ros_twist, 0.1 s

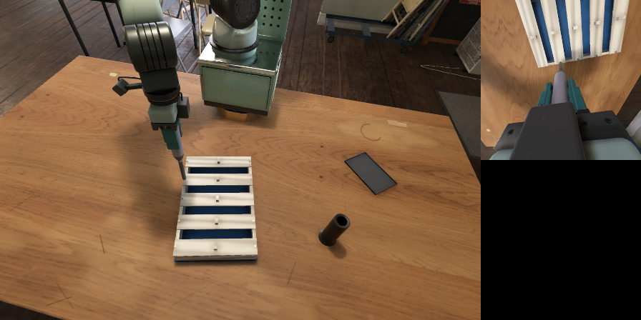R 420 -74 219, 1 0 -100, 97 25 1, 30. Camera 777 154 651, -61 -11 -79, -22 97 4

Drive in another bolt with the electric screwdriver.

twist: {linear: {x: -0.002, y: -0.007, z: -0.003}, angular: {x: 0.00, y: 0.00, z: 0.00}}
gripper: {position: 0.000}
